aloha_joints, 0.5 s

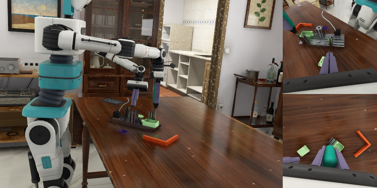R joints 85 -6 -93 49 -94 84 -124, 548 43 916, 3 0 -100, 0 -100 0, 37. L joints 60 55 -84 77 -55 69 -100, 434 216 840, -18 -68 -71, -97 26 -1, 2. Torso joints 408. Base. Camera 319 -1540 1292, 9 97 -21, 99 -8 7
[1.051, 0.965, -1.462, 1.346, -0.954, 1.206, -1.749, 0.01, 1.482, -0.102, -1.629, 0.861, -1.635, 1.464, -2.171, 0.29, 0.408, 0.000, 0.000, 0.000]

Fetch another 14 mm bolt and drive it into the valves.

[1.066, 0.964, -1.490, 1.338, -0.937, 1.198, -1.759, 0.00, 1.471, -0.104, -1.627, 0.852, -1.628, 1.461, -2.179, 0.00, 0.408, 0.000, 0.000, 0.000]
